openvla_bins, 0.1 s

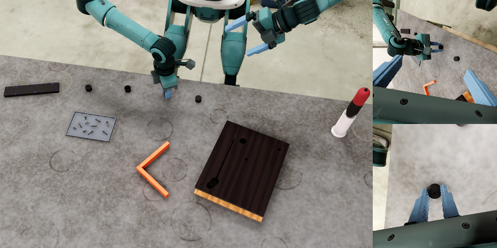R -69 -112 1320, 0 53 85, 35 79 -50, 21. L 162 -252 1142, -78 27 57, 62 47 63, 110. Base. Camera 1830, 0 -54 -84

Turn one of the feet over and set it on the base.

128 128 128 128 128 128 22 128 128 128 126 129 128 255 128 128 128
